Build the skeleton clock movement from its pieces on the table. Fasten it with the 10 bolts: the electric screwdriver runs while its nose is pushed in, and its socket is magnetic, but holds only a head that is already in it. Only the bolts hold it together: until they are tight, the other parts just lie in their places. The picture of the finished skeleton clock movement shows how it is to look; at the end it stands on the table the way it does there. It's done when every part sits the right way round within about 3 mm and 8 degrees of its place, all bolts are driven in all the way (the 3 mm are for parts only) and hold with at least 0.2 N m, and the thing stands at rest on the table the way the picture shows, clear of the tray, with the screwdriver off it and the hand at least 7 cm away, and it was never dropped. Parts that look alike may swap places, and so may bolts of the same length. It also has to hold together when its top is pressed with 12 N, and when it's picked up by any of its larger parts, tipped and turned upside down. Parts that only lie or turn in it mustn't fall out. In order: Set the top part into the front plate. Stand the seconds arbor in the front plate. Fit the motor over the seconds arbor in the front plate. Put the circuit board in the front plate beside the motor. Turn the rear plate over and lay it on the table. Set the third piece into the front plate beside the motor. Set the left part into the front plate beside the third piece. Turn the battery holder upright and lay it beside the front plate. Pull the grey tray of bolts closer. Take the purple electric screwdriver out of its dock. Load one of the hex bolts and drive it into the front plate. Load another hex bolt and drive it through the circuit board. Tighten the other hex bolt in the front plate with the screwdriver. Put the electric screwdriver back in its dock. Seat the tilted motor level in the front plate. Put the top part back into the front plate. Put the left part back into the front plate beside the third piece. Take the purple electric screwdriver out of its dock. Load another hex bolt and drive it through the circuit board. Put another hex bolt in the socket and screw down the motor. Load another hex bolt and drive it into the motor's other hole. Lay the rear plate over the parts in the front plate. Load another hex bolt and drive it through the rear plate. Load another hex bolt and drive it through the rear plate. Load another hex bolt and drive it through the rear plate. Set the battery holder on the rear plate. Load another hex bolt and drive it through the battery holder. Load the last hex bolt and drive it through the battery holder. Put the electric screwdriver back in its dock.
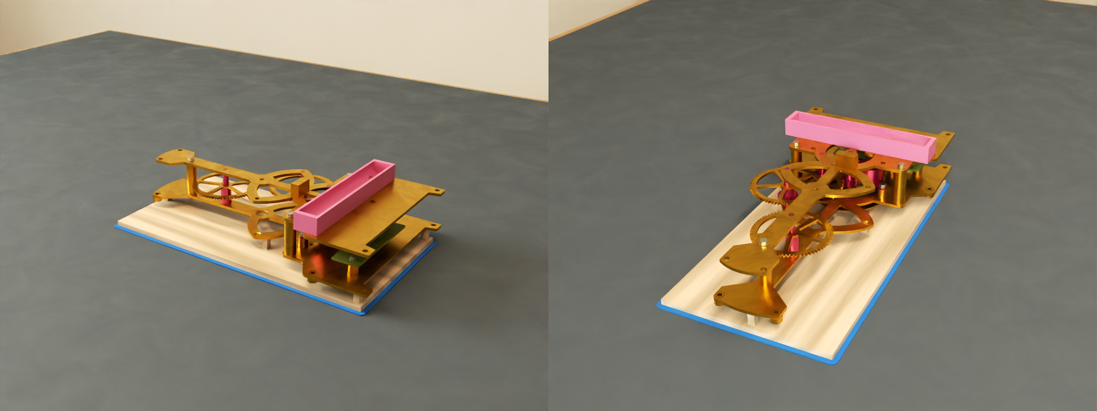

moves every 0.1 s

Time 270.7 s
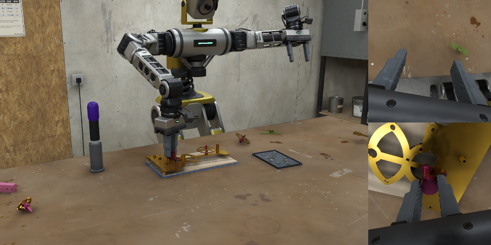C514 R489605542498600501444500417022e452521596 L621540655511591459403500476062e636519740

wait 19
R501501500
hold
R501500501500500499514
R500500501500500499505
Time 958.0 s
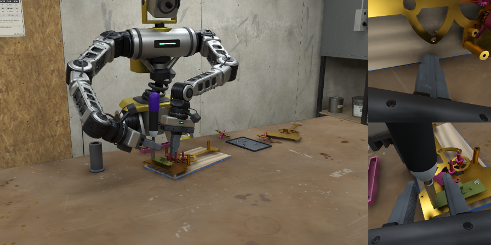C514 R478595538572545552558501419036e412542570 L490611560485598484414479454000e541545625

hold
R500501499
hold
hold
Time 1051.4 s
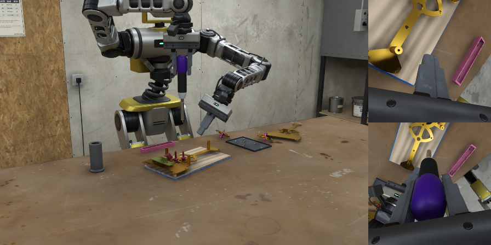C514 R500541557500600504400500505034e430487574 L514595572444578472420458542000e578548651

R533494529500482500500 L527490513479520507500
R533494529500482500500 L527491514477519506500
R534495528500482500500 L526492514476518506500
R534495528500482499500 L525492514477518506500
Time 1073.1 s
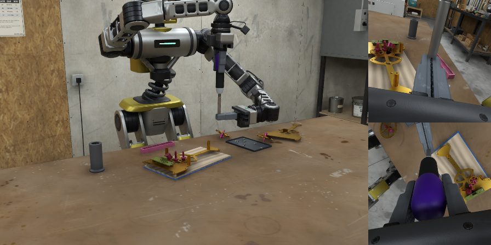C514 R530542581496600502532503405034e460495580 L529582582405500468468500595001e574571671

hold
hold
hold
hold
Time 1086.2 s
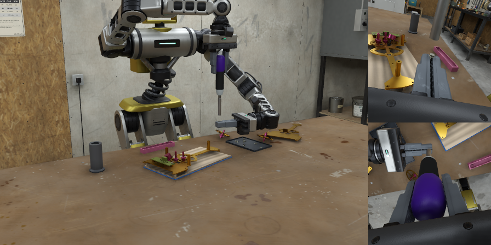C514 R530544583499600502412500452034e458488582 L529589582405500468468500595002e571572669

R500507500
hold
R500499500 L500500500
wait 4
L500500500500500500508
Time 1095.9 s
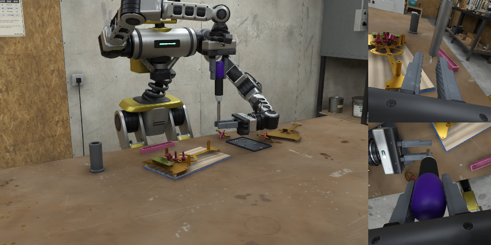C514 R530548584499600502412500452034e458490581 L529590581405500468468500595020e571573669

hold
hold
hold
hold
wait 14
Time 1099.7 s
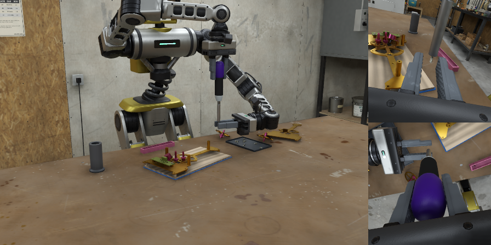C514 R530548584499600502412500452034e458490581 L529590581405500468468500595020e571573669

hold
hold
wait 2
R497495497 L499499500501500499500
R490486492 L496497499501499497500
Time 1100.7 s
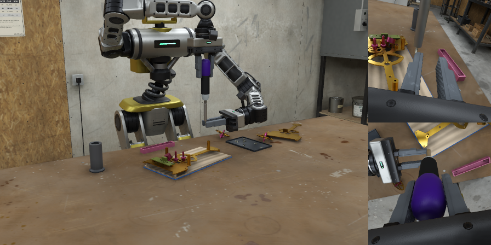C514 R515546571500600502412501452034e445489576 L515587575407510465465502594020e571572667

R460508466 L455496482501498492500e494494483
R460507465500500501500 L453499483501498492500
R460507464 L452504483501498492500
R460507464 L453508482502498492500
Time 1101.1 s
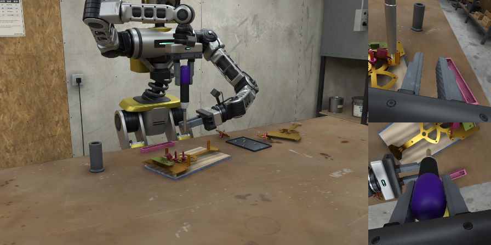C514 R498550556499600502412500452034e429493571 L494588568410522464464505593020e566570658

R459507465e469507498 L455511481502497492500
R459508467501500500500 L457512481501497492500
R462507470 L462513484501498493500
R467506474500500501500 L470516487501499494500
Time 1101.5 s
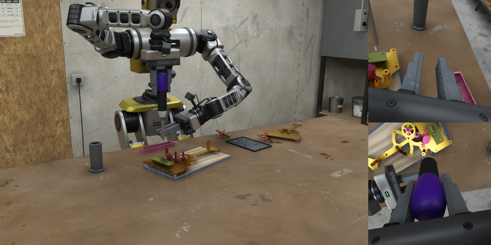C514 R480553542499600503412501452034e417497571 L476593560414532461461507592020e557568647

R476506481 L480519491500499496500
R486509489 L491517495
R494509495 L498514499
R499505498
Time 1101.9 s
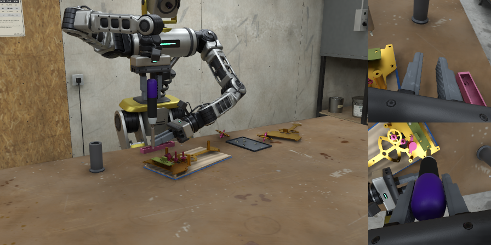C514 R475557537498600503412500452034e412499570 L473600558415534461461508592020e551570644

R500500500 L500501500
hold
hold
hold
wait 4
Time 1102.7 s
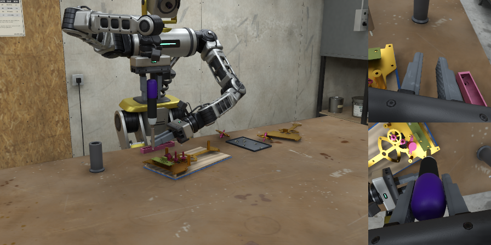C514 R475557537498600503412500452034e412500570 L473600558415534461461508592020e550570644

hold
hold
hold
hold
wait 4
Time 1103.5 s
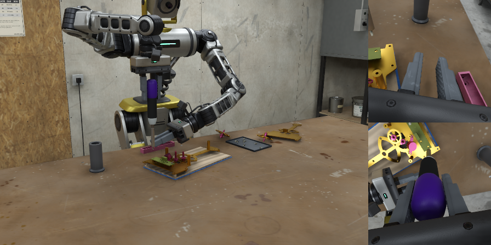C514 R475557537498600503412500452034e412500570 L473600558415534461461508592020e550570644

hold
L500500500
hold
hold
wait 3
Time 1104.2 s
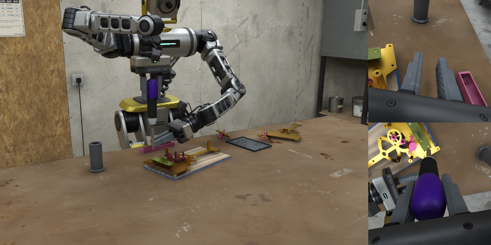C514 R475557537498600503412500452034e412500570 L473600558415534461461508592020e550570644

hold
hold
hold
hold
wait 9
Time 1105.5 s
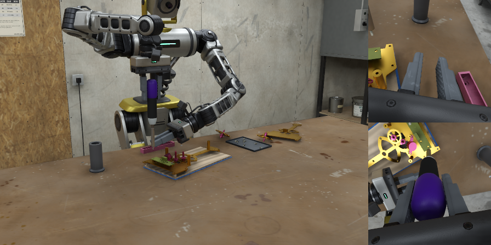C514 R475557537498600503412500452034e412500570 L473600558415534461461508592020e550570644

hold
hold
hold
hold
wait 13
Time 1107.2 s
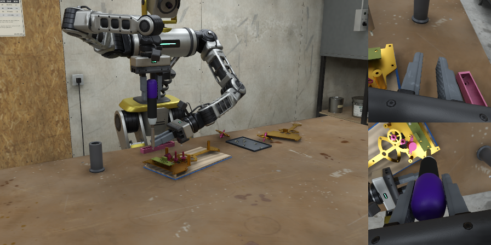C514 R475557537498600503412500452034e412500570 L473600558415534461461508592020e550570644

hold
hold
hold
hold
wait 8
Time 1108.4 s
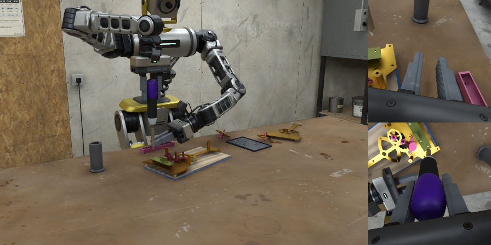C514 R475557537498600503412500452034e412500570 L473600558415534461461508592020e550570644

hold
hold
hold
hold
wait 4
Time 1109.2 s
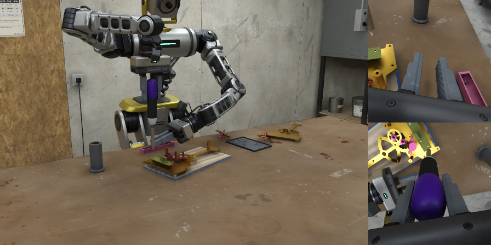C514 R475557537498600503412500452034e412500570 L473600558415534461461508592020e550570644

hold
hold
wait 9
R500502500
R500508501
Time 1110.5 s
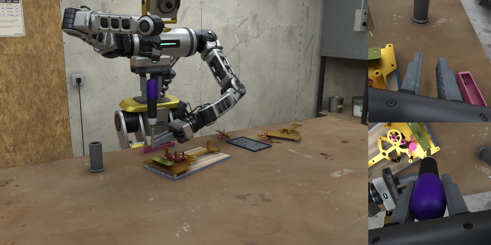C514 R475558537498600503412500452034e412500570 L473600558415534461461508592020e550570644

R500512501
R500511500
R501508500
R501505500
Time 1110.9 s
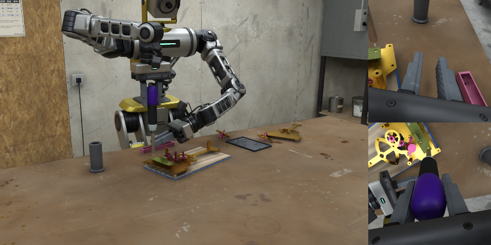C514 R475563537498600503412500452034e412502570 L473600558415534461461508592020e550570644

R501503500e501498500
R500502500
hold
hold
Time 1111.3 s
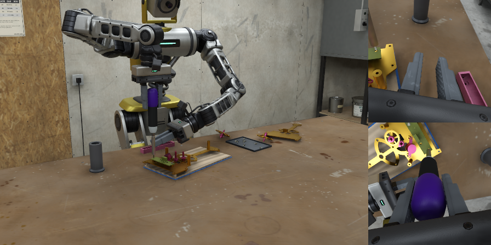C514 R475564537498600503412500452034e413501569 L473600558415534461461508592020e550570644

hold
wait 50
R501499501
hold
hold
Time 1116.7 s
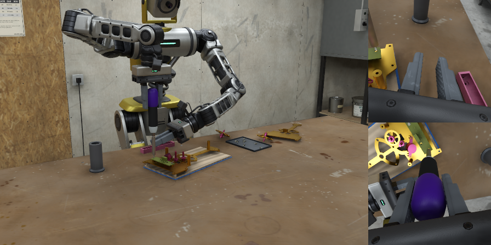C514 R475564537498600503412500452034e413501569 L473600558415534461461508592020e550570644

hold
R499500500
R499501500
R500501500
R500501500
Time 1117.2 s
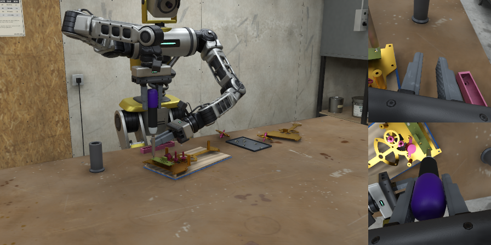C514 R475565537498600503412500452034e413502569 L473600558415534461461508592020e550570644

R500501500
R500501500
hold
hold
R500499500
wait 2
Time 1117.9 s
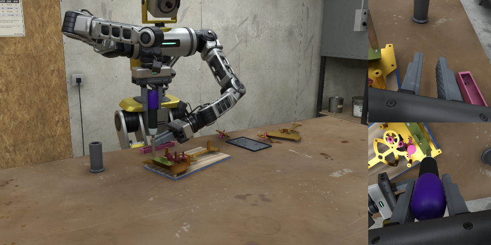C514 R475565537498600503412500452034e413502569 L473600558415534461461508592020e550570644

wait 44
R500499501
hold
hold
hold
hold
hold
hold
hold
hold
hold
hold
hold
hold
hold
R500500500
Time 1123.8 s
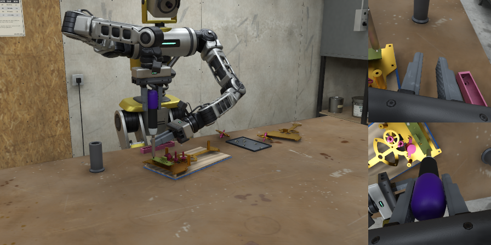C514 R475566538498600503412500452034e412502569 L473600558415534461461508592020e550570644

R501501500
hold
R500500499
hold
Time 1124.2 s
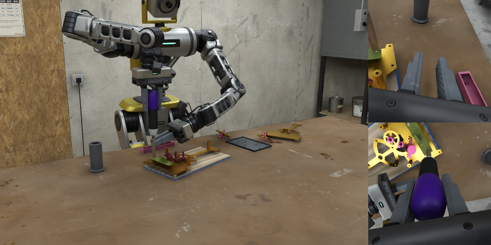C514 R475566537498600503412500452034e413502569 L473600558415534461461508592020e550570644

hold
hold
hold
hold
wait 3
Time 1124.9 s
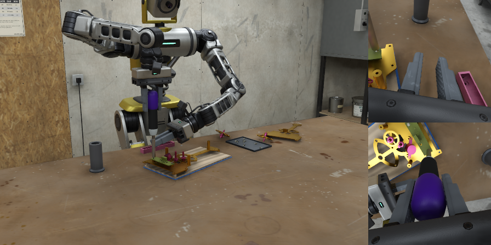C514 R475566537498600503412500452034e413502569 L473600558415534461461508592020e550570644

hold
hold
hold
hold
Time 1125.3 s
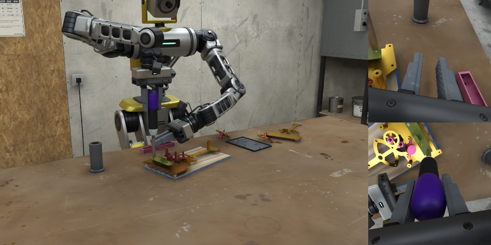C514 R475566537498600503412500452034e413502569 L473600558415534461461508592020e550570644

hold
R500500501
R500501500
R500501500
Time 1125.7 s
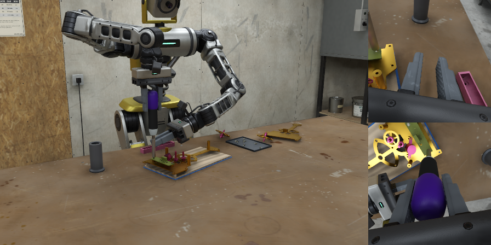C514 R475566537498600503412500452034e413502569 L473600558415534461461508592020e550570644

hold
hold
hold
hold
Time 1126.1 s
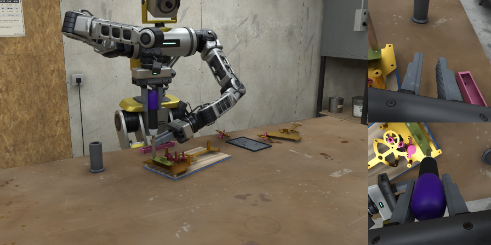C514 R475566537498600503412500452034e413502569 L473600558415534461461508592020e550570644

hold
hold
hold
hold
hold
hold
hold
hold
hold
R500502500
hold
R500503500
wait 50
R500500500
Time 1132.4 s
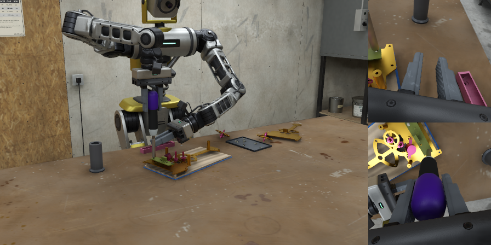C514 R475566537498600503412500452034e413502569 L473600558415534461461508592020e550570644

R500497500
R500496500
R500496500
hold
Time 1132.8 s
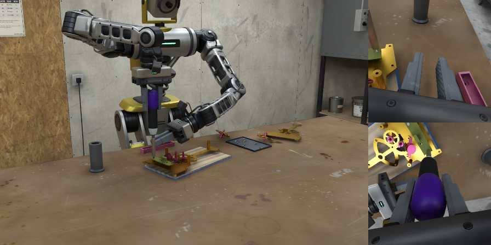C514 R475565537498600503412500452034e413502569 L473600558415534461461508592020e550570644

R500500500
R500501500
hold
R500500500
hold
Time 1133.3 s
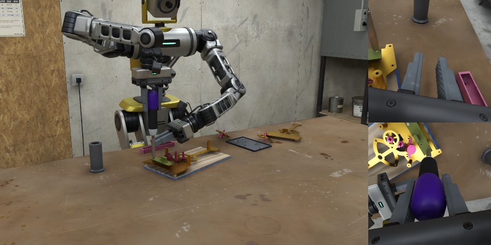C514 R475566537498600503412500452034e413502569 L473600558415534461461508592020e550570644

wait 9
R500500501
R500502501
hold
hold
R500503500
hold
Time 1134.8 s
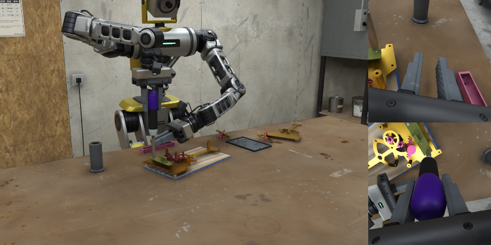C514 R475566538498600502412499452034e413502569 L473600558415534461461508592020e550570644

hold
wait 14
R499503501
R499504501
hold
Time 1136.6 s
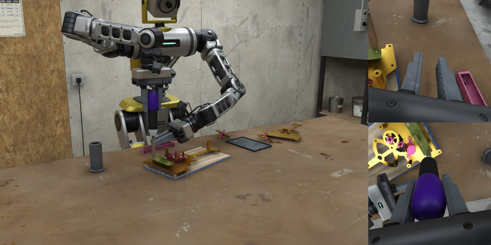C514 R475566538498600502412499452034e412503569 L473600558415534461461508592020e550570644

hold
R500503500
hold
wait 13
R500504500
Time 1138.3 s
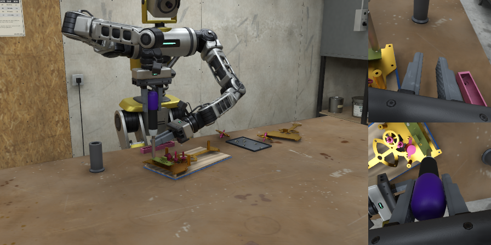C514 R475566538498600502412499452034e412503569 L473600558415534461461508592020e550570644

hold
R500504500
hold
hold
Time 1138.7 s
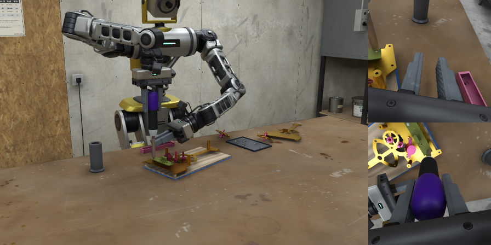C514 R475567538498600502412499452034e413503569 L473599558415534461461508592020e550570644

hold
hold
hold
hold
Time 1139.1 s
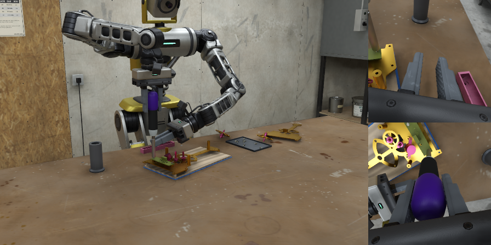C514 R475567538498600502412499452034e413503569 L473600558415534461461508592020e550570644

hold
hold
hold
hold
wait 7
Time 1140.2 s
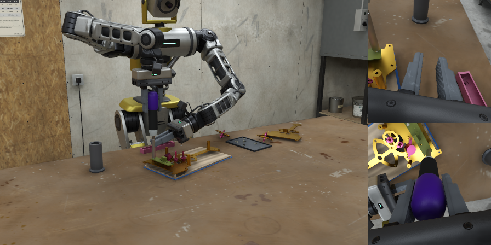C514 R475567538498600502412499452034e413503569 L473600558415534461461508592020e550570644

hold
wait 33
R499504500
R499505500
R500505500
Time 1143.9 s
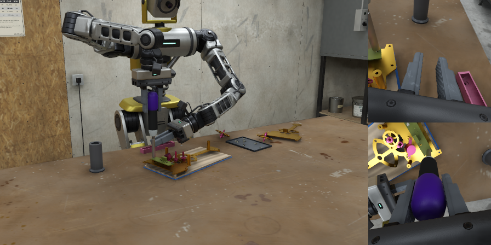C514 R475567538498600502412500452034e412503569 L473599558415534461461508592020e550570644

hold
hold
hold
R500505500
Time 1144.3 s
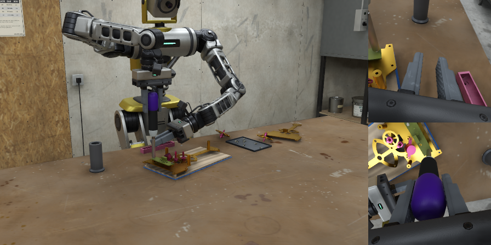C514 R475567538498600502412499452034e413503569 L473600558415534461461508592020e550570644

hold
hold
hold
hold
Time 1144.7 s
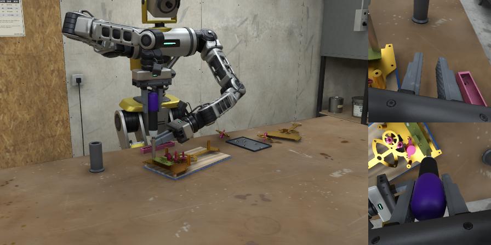C514 R475567538498600502412499452034e413503569 L473599558415534461461508592020e550570644

hold
hold
hold
hold
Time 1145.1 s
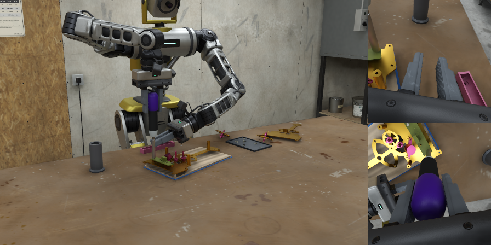C514 R475567538498600503412499452034e413503569 L473599558415534461461508592020e550570644

hold
hold
hold
hold
